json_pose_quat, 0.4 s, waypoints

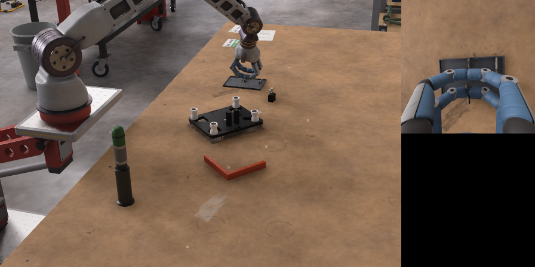R 730 582 33, -14 29 -95, 99 -4 -16, 0, tips 18 -6 129, 18 5 128, -18 8 129, -18 -7 129. Base. Camera 1271 -1524 928, -29 84 -46, 95 31 -4
{"arm": {"position": [0.730, 0.582, 0.033], "rotation": [0.156, -0.720, -0.674, -0.047], "gripper": 0.000, "thumb": [0.018, -0.006, 0.129], "index": [0.018, 0.005, 0.128], "middle": [-0.018, 0.008, 0.129], "ring": [-0.018, -0.007, 0.129]}, "base": [0.000, 0.000, 0.000]}

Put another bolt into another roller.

{"arm": {"position": [0.733, 0.541, 0.083], "rotation": [0.210, -0.697, -0.680, -0.083], "thumb": [0.018, 0.000, 0.125], "index": [0.018, -0.004, 0.123], "middle": [-0.018, -0.003, 0.123], "ring": [-0.018, 0.004, 0.123]}}
